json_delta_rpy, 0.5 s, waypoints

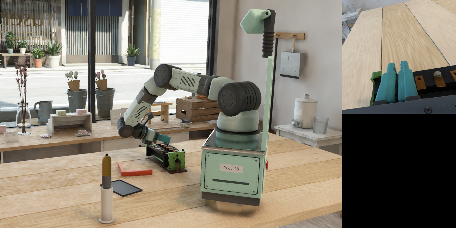R 363 -420 101, -71 -62 -33, -66 75 0, 8. Camera -153 1513 623, 25 -95 -20, -97 -26 3

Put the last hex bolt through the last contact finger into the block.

{"arm": {"position": {"x": 0.0, "y": 0.0, "z": -6.0}, "grip": 0.06}}
